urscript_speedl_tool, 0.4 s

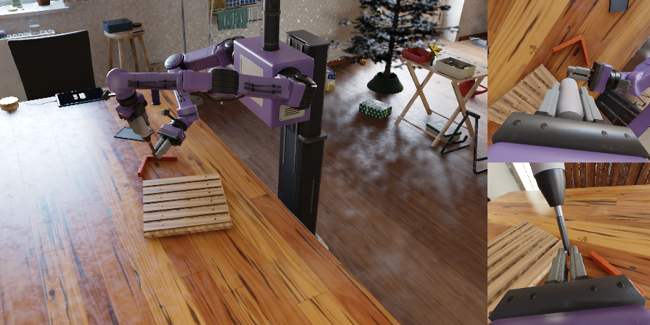R -327 892 1536, -51 43 -75, -83 0 56, 11. L -361 754 1487, 18 94 30, 53 -35 77, 37. Base. Camera 987, 0 52 86, 100 0 0

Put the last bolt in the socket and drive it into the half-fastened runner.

speedl(in_tool([0.002, 0.018, -0.059, 0.00, -0.09, -0.01]), a=5) # right
rq_move(187) # right
speedl(in_tool([-0.019, -0.008, -0.029, 0.11, 0.03, -0.23]), a=5) # left
rq_move(181) # left
set_base([0.000, 0.000, 0.000])
